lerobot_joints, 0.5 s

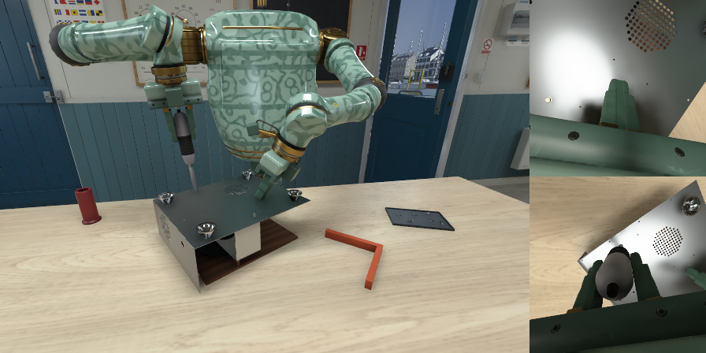R joints 87 56 -85 118 -122 113 15, 374 -230 253, -18 6 -98, -16 98 9, 31. L joints 65 6 -75 66 113 -93 134, 450 -57 121, -27 -40 -88, -81 59 -2, 0. Torso joints 362. Base. Camera 980 -120 364, -93 13 -35, 14 99 -1
{"right_j1.pos": 87.2, "right_j2.pos": 56.3, "right_j3.pos": -84.7, "right_j4.pos": 118.4, "right_j5.pos": -121.6, "right_j6.pos": 112.9, "right_j7.pos": 15.4, "right_grip.pos": 28, "left_j1.pos": 65.4, "left_j2.pos": 6.4, "left_j3.pos": -74.6, "left_j4.pos": 66.3, "left_j5.pos": 112.8, "left_j6.pos": -92.7, "left_j7.pos": 134.3, "left_grip.pos": 0, "t1.pos": 361.8, "forward.pos": 0.0, "left.pos": 0.0, "turn_left.pos": 0.0}

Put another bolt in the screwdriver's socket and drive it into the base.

{"right_j1.pos": 85.5, "right_j2.pos": 58.1, "right_j3.pos": -84.4, "right_j4.pos": 116.8, "right_j5.pos": -120.0, "right_j6.pos": 110.8, "right_j7.pos": 12.5, "right_grip.pos": 19, "left_j1.pos": 65.1, "left_j2.pos": 5.3, "left_j3.pos": -75.3, "left_j4.pos": 63.8, "left_j5.pos": 111.6, "left_j6.pos": -92.8, "left_j7.pos": 133.5, "left_grip.pos": 0, "t1.pos": 360.5, "forward.pos": 0.0, "left.pos": 0.0, "turn_left.pos": 0.0}
